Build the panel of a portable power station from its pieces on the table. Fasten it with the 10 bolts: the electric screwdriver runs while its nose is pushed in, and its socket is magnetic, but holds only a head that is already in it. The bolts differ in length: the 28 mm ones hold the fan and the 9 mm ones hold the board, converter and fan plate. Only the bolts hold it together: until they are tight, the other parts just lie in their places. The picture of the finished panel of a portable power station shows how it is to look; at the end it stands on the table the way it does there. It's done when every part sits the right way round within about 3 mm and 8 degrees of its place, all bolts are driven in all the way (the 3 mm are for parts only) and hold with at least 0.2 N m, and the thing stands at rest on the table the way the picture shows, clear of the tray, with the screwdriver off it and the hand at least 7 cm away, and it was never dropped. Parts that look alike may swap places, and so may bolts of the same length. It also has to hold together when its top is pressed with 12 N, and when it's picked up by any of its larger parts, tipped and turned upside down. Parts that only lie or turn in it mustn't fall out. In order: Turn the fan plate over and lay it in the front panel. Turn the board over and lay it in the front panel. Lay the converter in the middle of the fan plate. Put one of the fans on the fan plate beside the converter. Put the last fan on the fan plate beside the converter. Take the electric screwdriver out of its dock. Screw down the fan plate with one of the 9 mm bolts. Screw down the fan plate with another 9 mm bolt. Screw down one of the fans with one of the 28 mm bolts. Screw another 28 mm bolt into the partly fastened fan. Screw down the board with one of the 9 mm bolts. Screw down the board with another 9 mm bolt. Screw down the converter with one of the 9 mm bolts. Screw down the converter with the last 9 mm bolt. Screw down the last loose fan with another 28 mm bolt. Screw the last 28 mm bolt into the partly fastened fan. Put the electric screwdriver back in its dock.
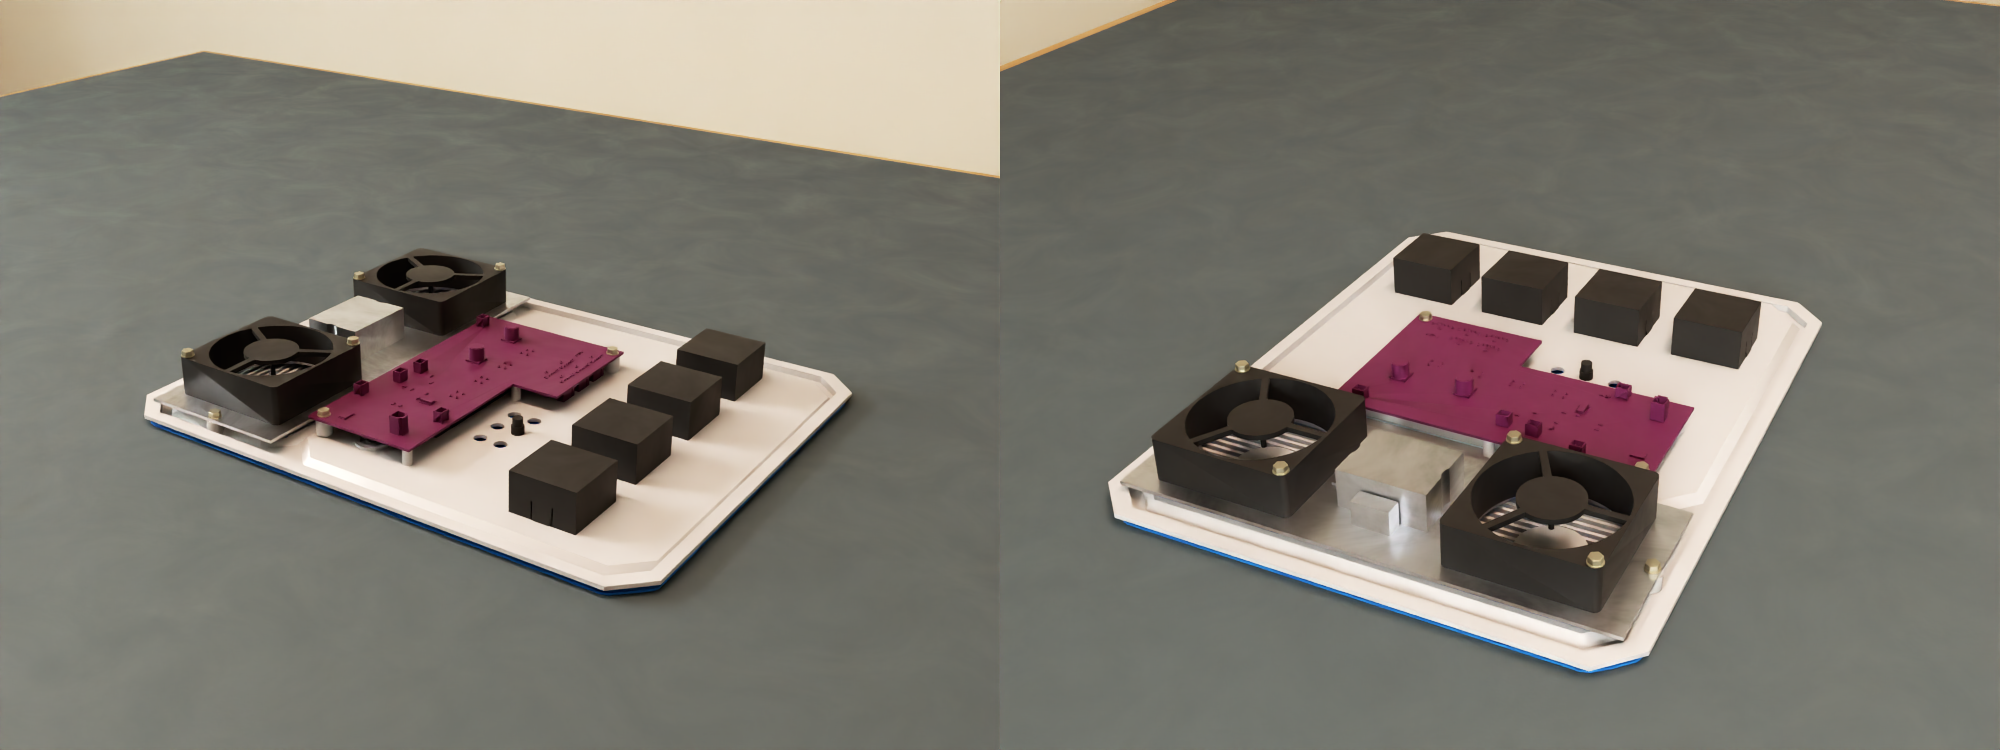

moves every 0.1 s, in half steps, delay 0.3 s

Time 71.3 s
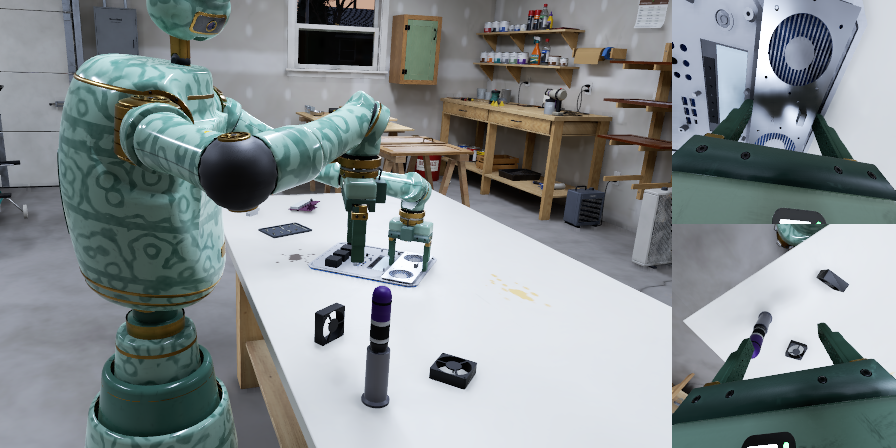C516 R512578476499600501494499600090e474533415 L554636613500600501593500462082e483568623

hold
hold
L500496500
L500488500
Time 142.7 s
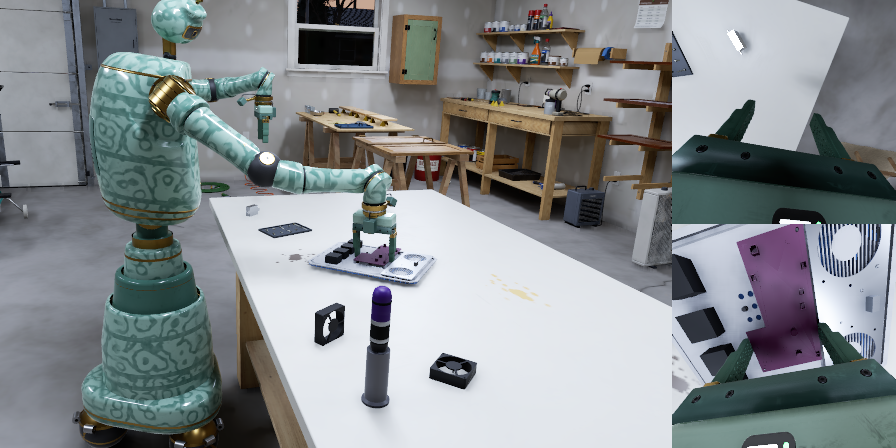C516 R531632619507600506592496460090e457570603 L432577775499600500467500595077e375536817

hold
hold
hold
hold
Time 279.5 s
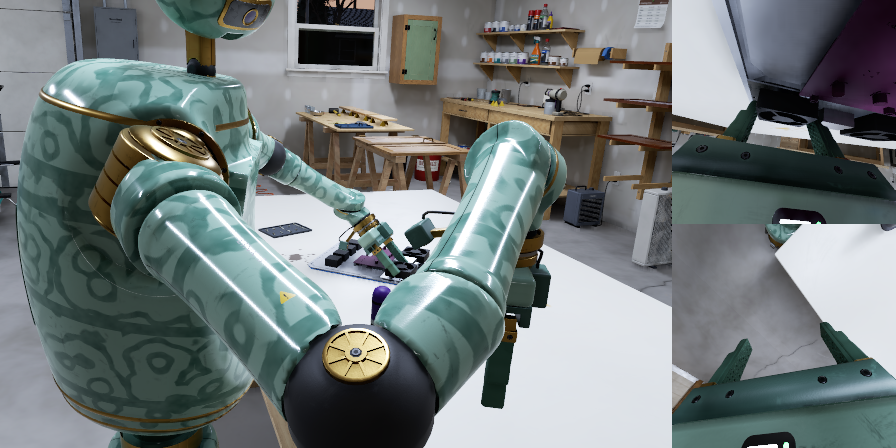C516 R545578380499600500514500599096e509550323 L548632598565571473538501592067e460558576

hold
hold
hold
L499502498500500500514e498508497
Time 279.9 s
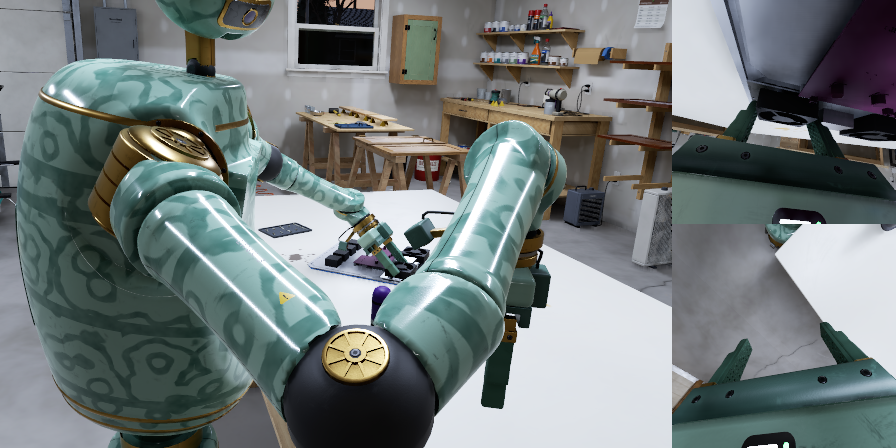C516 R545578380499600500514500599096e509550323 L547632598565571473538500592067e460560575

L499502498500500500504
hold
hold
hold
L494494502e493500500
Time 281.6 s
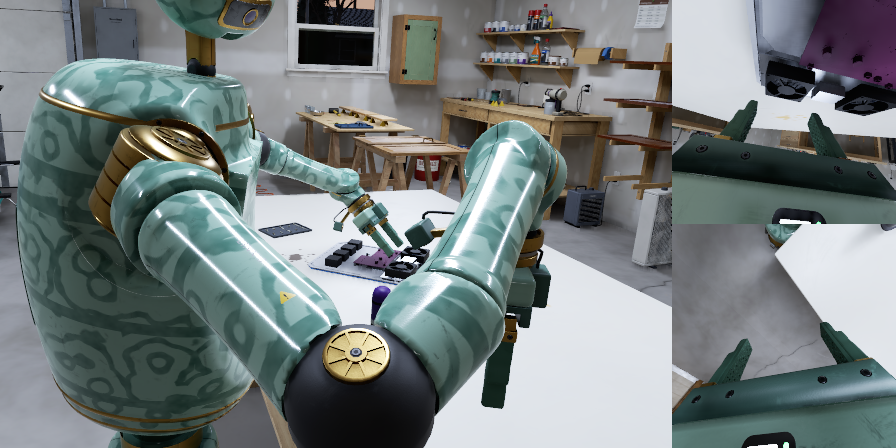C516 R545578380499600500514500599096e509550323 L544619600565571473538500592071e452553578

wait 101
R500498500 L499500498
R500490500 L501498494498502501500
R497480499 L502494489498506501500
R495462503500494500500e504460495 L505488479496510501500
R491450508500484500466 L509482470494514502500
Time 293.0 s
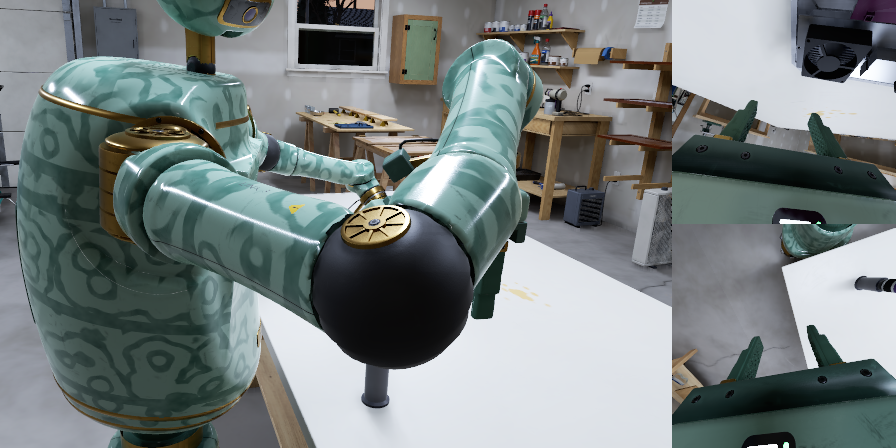C516 R538559388498600502467498594062e513529324 L548611585553569450560511579071e458555577

R468470541504430499500e515460526 L502468443499534503500
R469474543504430499500e518468529 L500468440501534504500
R474480544504430499500e520472532 L500470440503534505500e528504495
R479484544505430497500e520474532 L499470442504534502500
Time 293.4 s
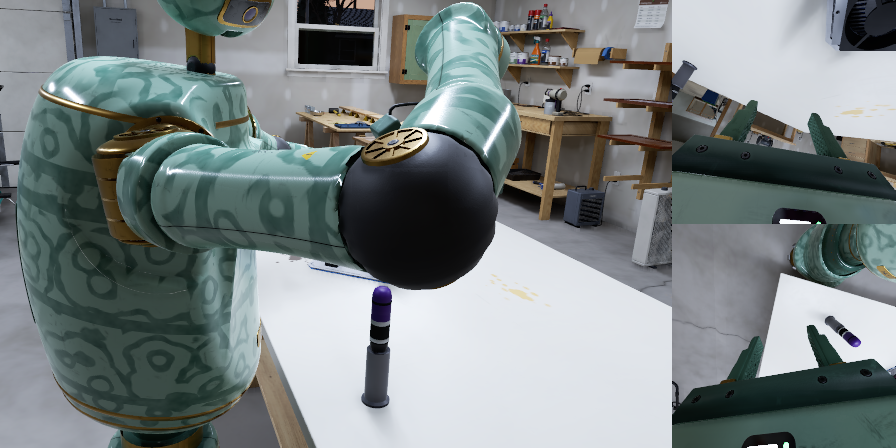C516 R531551397496600503423495564062e516519329 L550604573537568437577516562071e465556575

R480490545503428498500e523482537 L496478445507534503500
R483488546503428498500 L495470450511534502500e525494497
R482500544503430498500e529504543 L489474449513534501500
R486504546503430498500 L491474451513532501500
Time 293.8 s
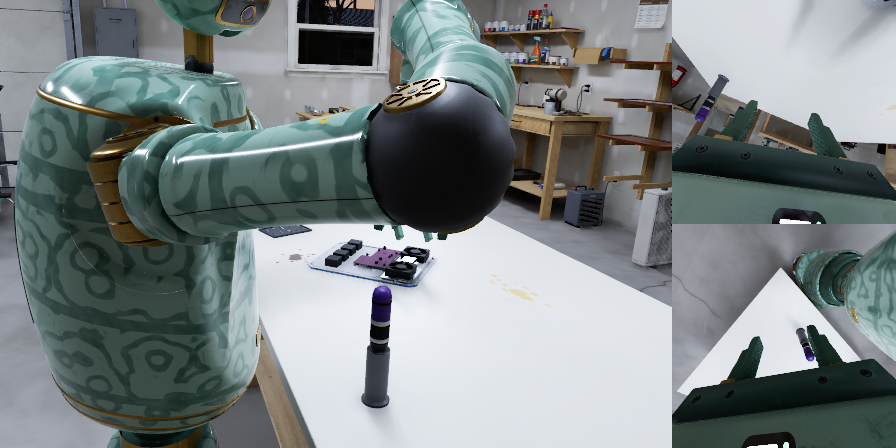C516 R525547406496600503401495516062e520513335 L550599560518570431590517541071e472556574

R487504548503428498500 L489468452516530499500
R487512548503428498500e529518550 L484476448519530499500
R491516547503430498500 L485476450519530496500
R493520546503430498500e525522551 L485478450521528495500
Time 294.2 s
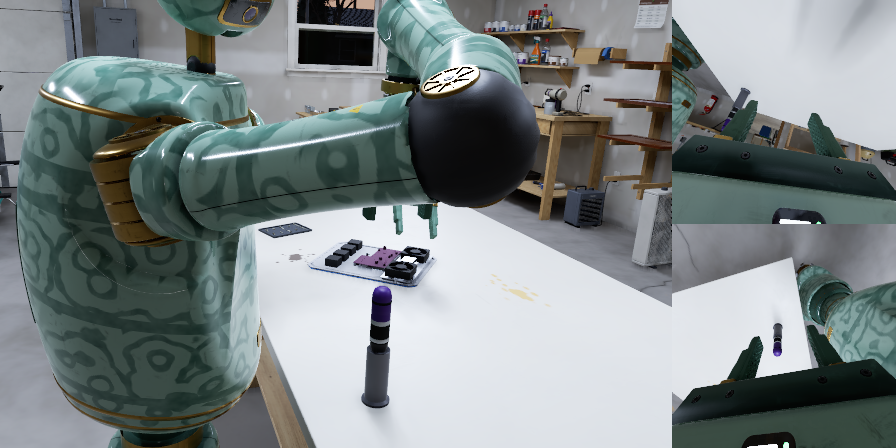C516 R522545415496600503405497470062e526512345 L549593551503576435596515522071e476554573

R494524548502430496500 L481478450523528494500
R496528547502430496500e520526554 L478478450524528493500
R498532550502430496500 L479478451526526492500
R501538550502430496500e516536555 L478480454525524490500
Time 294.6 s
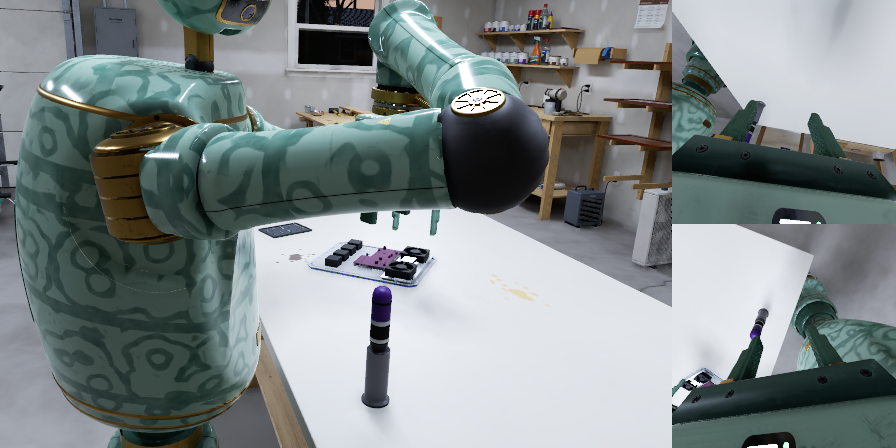C516 R520549427496600502439499420062e532516357 L545588538490586449599511500071e479553572

R503542551502430496500 L480482456526522489500
R506546552502428496500e509544552 L481482458528522488500
R509552552501428497500 L482482459527520486500
R511556551501430497500e502554552 L481482462524518486500
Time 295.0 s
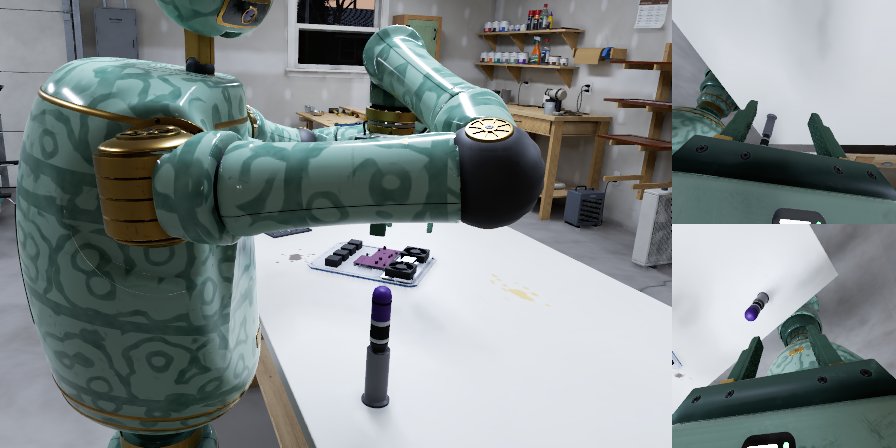C516 R519556437498600501488501401062e537523370 L541583528488594469598507482071e483550572

R509556552501434497500 L481486469521514488500
R508552548502440496500e496550547 L483488475516512491500
R507542534502454496500e496532529 L488492482511508495500
R506528520501470497500 L494494487508504497500
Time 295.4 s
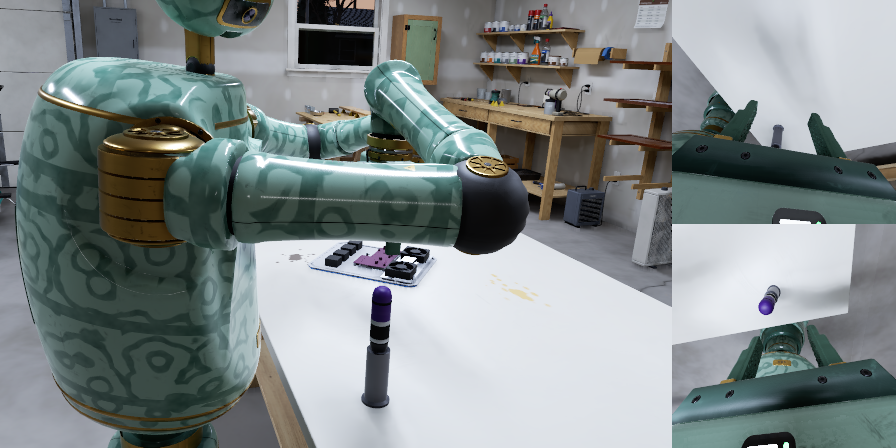C516 R522567449499600500541501409062e538533382 L537580519495599491595502468071e487547570

R503512508501486497500
R501504502 L498500497500502500500
hold
hold
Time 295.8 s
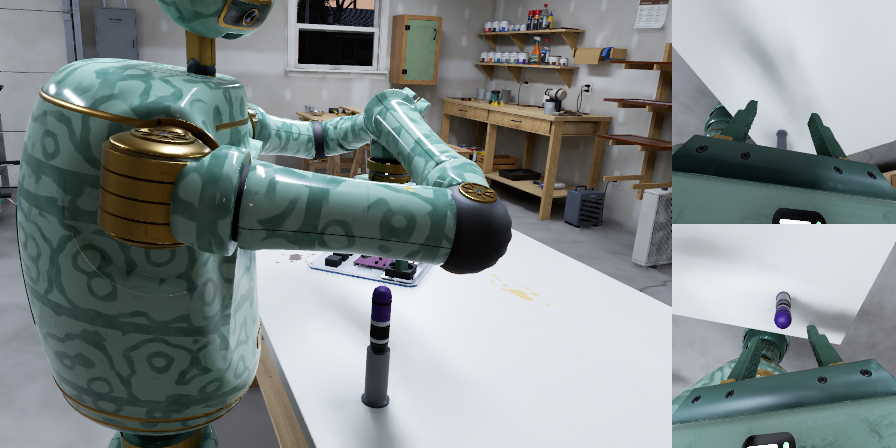C516 R523576456500600500571500429062e537541389 L534578515500600501593500463071e491545569

L500498500
hold
hold
hold
hold
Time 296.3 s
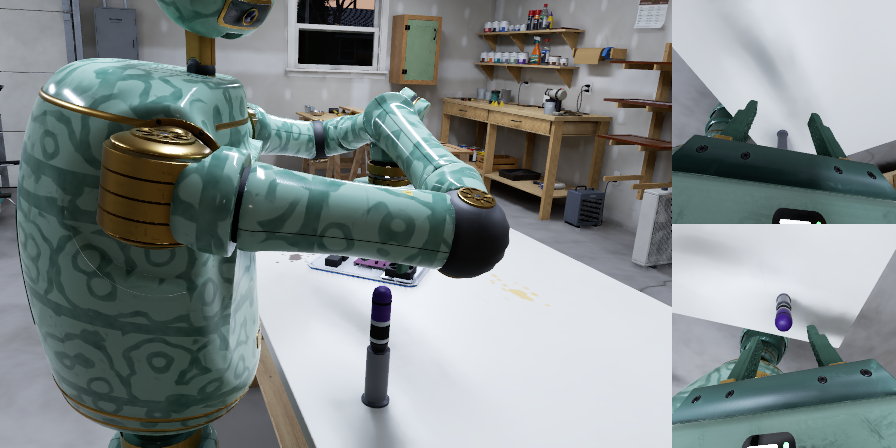C516 R524577457501600500572499430062e537542389 L534578515500600501592500462071e491545568

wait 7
R500500500
R500508500
R498518501
R498532501
R499546498501500502500
R499556498
R499558498
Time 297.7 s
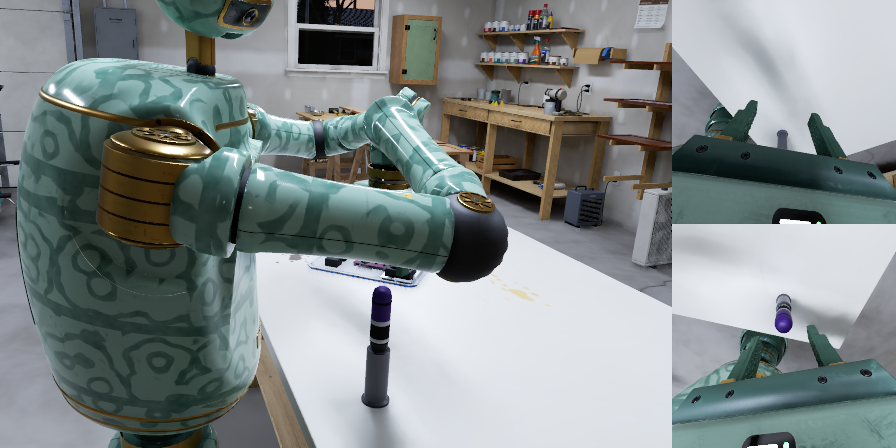C516 R524579457501600500571499430062e537544389 L534578515500600501592500462071e491545568

R498556501
R498552501
R500546500
R499538498
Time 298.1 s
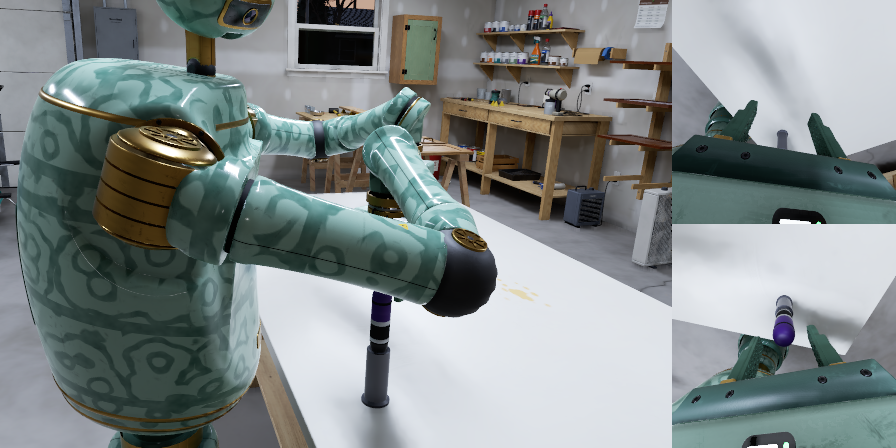C516 R524589457500600501572500430062e535554388 L534578515500600501592500462071e491545568

R499530498
R499524498
R500518500
R498510501
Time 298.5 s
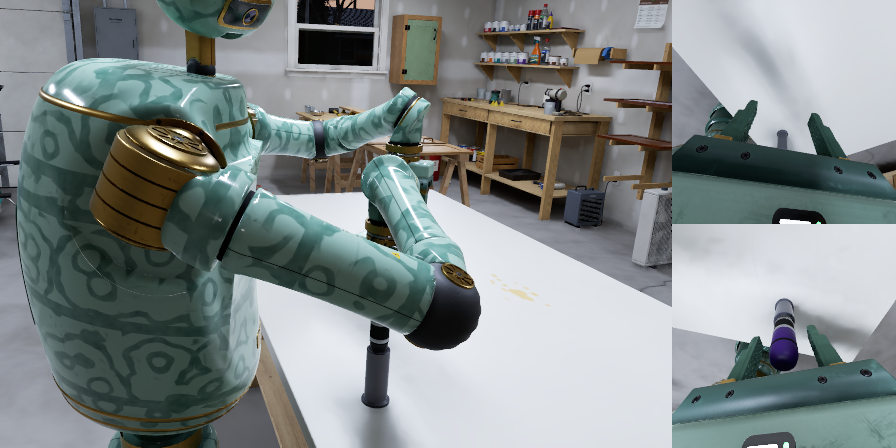C516 R524600457500600501571500430062e531563387 L534578515500600501592500462071e491545568

hold
hold
R499500498
hold
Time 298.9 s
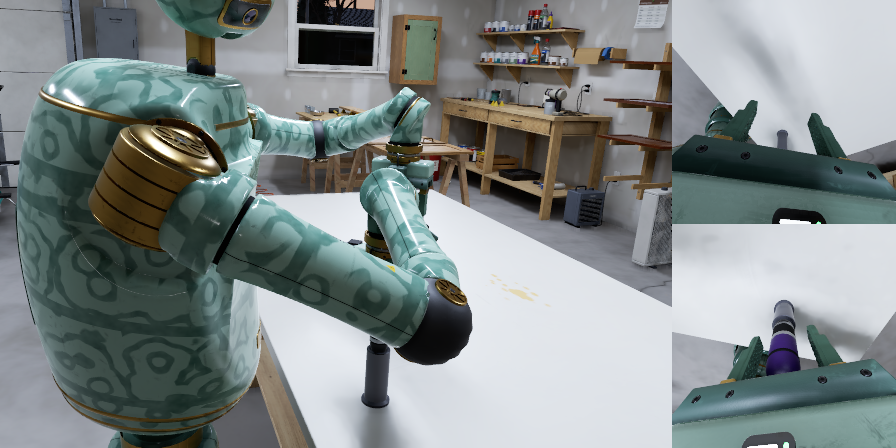C516 R524604457500600501571500430062e530567387 L534578515500600501592500462071e491545568

Re536416492
hold
hold
hold
R500498500
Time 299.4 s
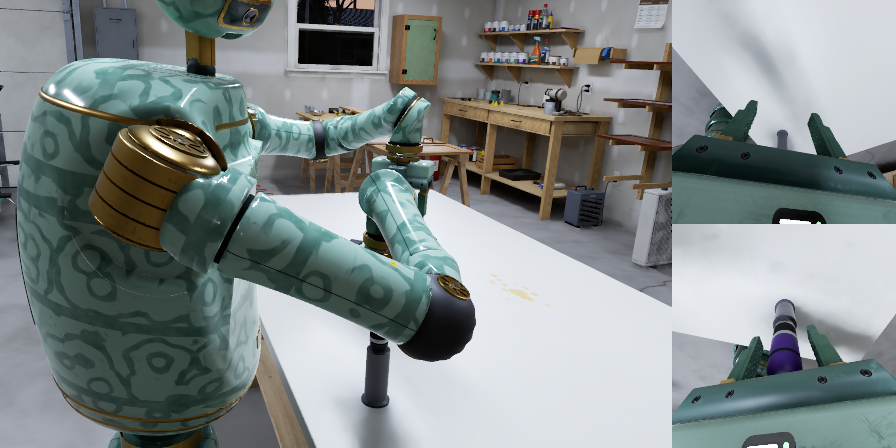C516 R523605457500600500572500430062e533560386 L534578515500600501592500462071e491545568

R500498500500500500460
R500500500500500500460
R500500500500500500460
R499500498500500500468
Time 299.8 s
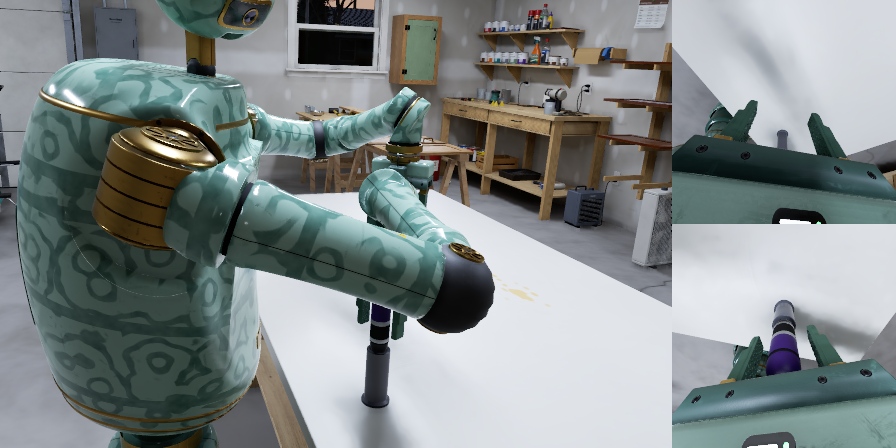C516 R523605457500600501572500430062e534556386 L534578515500600501592500462071e491545568

hold
hold
hold
hold
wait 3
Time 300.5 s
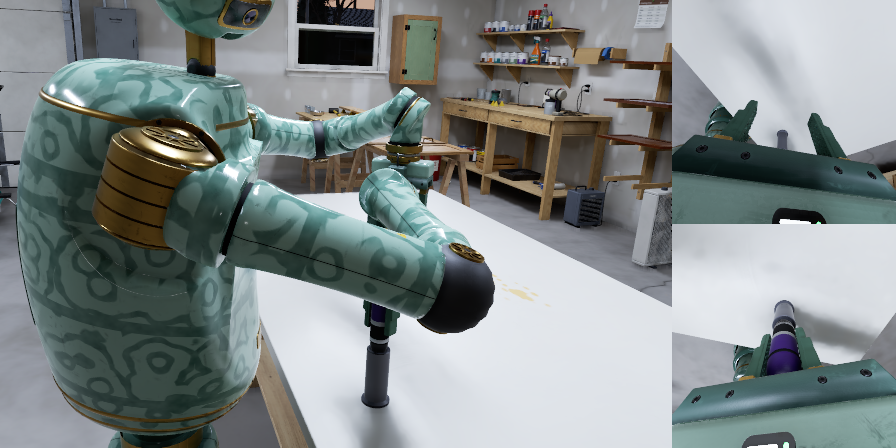C516 R524605457500600501572500430032e534556386 L534578515500600501592500462071e491545569

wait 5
R497496499
R497490499
R497478499
R498468501
R500452500
R500440500
R497432499
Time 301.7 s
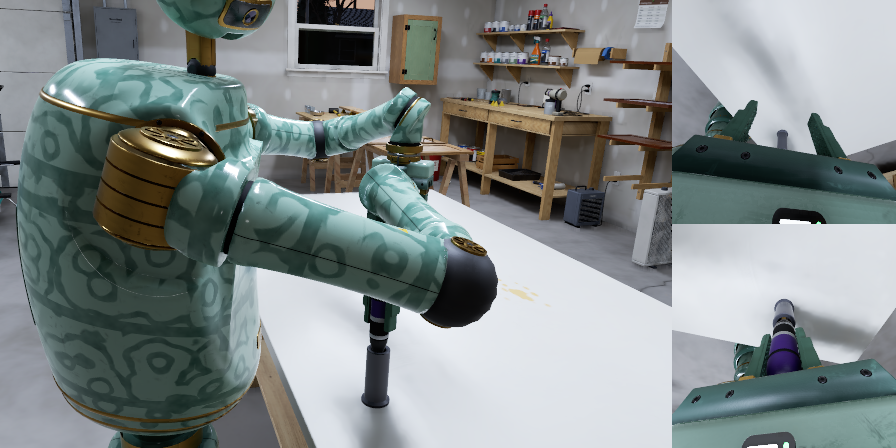C516 R523602457500600501572500430032e535554386 L534578515500600501592500462071e491545568

R494428499
R497428499
R500432500
R500448500
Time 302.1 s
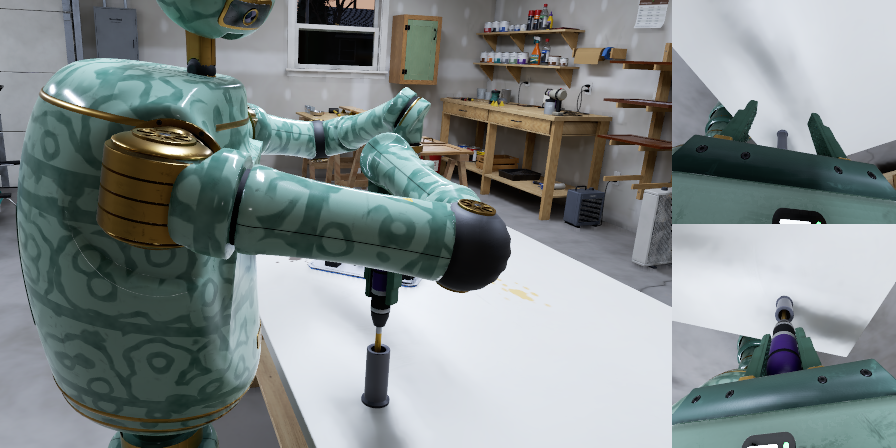C516 R523589457500600501572500430032e537545386 L534578515500600501592500462071e491545568

R500466500e501480504
R501482502
R498494501
hold
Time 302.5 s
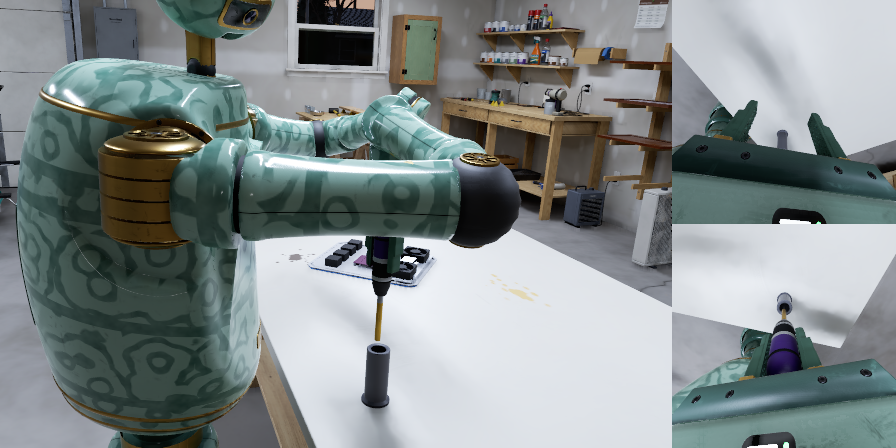C516 R523578457500600501572500430032e538533387 L534578515500600501592500462071e491545568

hold
hold
hold
hold
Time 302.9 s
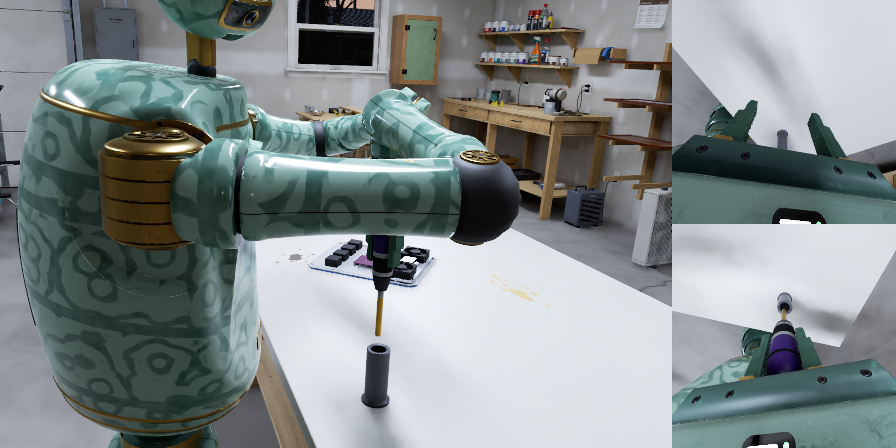C516 R523576457500600501572500430032e538532387 L534578515500600501592500462071e491545569

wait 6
B499505504
B498513510
B497522516
B496530523
B495537528
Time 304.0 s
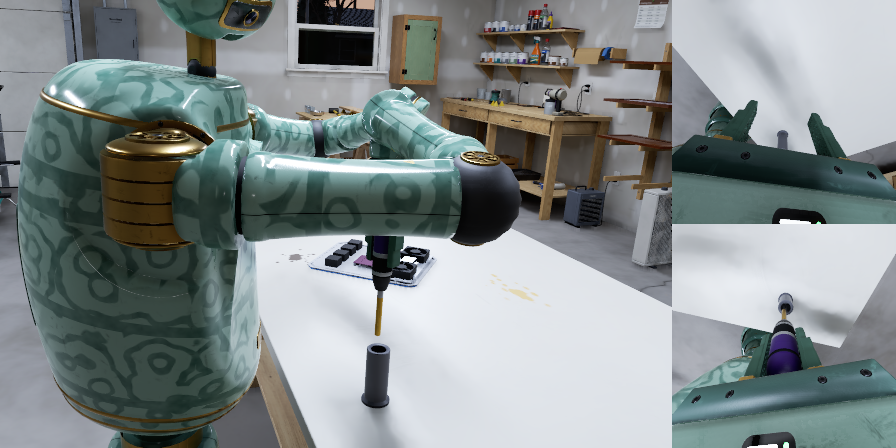C516 R523576458500600501572501431032e538532389 L534578517500600501593500463071e490545570

B493542532
B492546534
B492547535
B493546535
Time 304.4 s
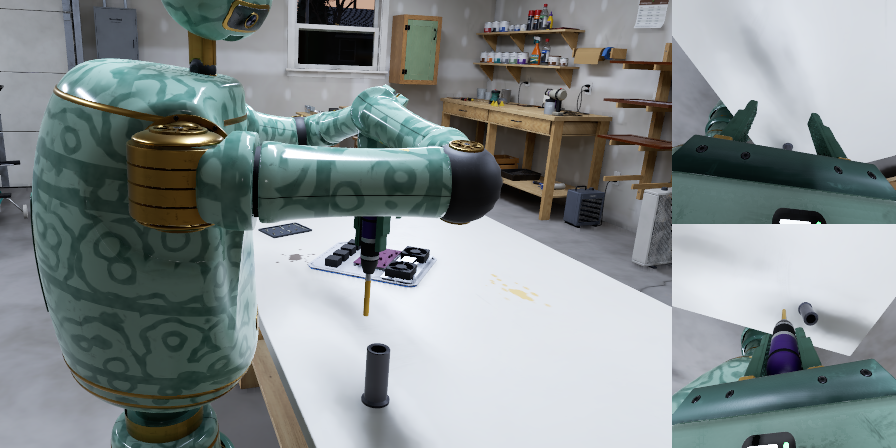C516 R518576479500600501577500436032e539532407 L525578538500600501595500470071e479545585

B494544533
B494539529
B495533525
R499496496 B496525519
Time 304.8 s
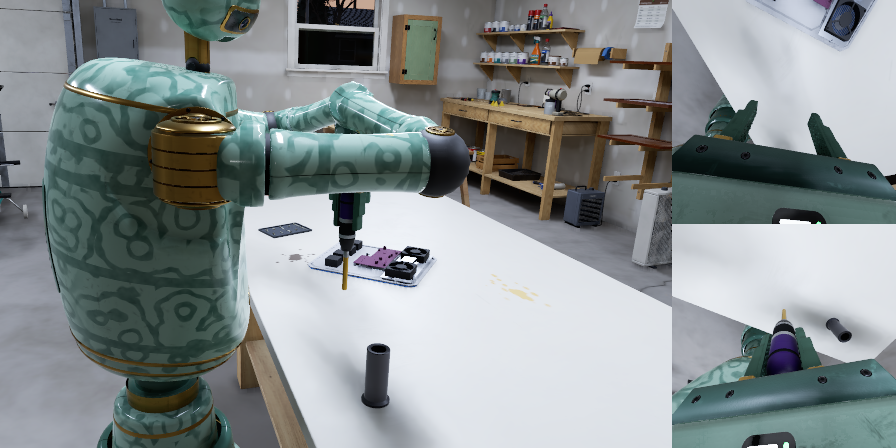C516 R509576504500600501583500444032e537532437 L511578563500600501598500478071e459545608

B498516512
B499508506
B500507506
B502515512
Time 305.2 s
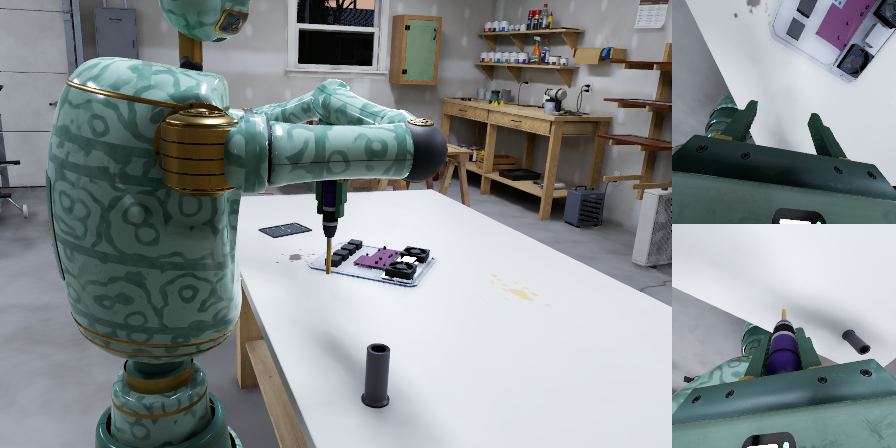C516 R500576524500600500587500450032e533532459 L497578584500600501599500486071e443545623

B504527521
B504537529
B505544534
B505550538
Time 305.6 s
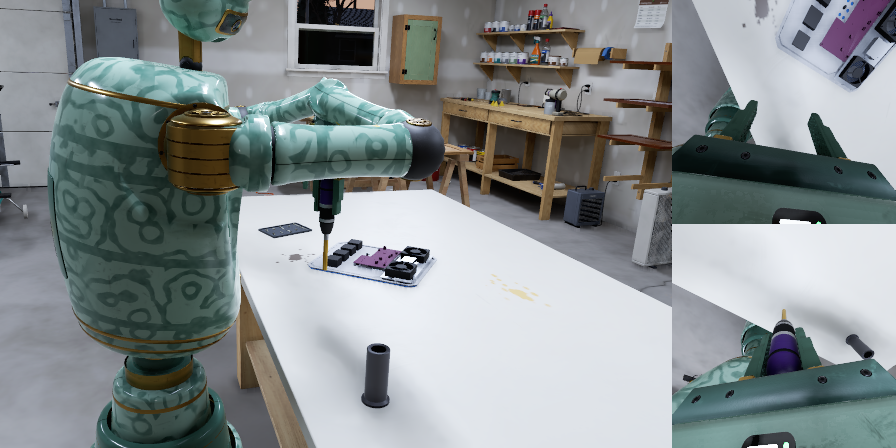C516 R499576531500600501588501453032e532532467 L493578590500600501599500489071e438545628

B505552540
B505552541
B505549538
B505543533
